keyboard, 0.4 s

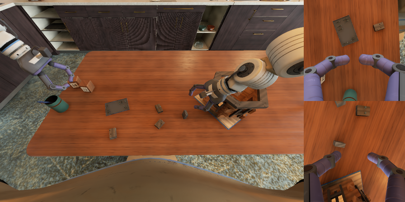R 202 396 280, -31 91 28, -31 -38 87, 49, tips 0 -33 146, 0 32 146. L -343 313 304, 42 91 0, 0 0 -100, 15, tips 0 16 130, 0 -16 131. Base. Head 0 55. Camera 574, 0 82 57, 100 0 0

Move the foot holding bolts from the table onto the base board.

R> a71 f33 w12 i1 e15 j19
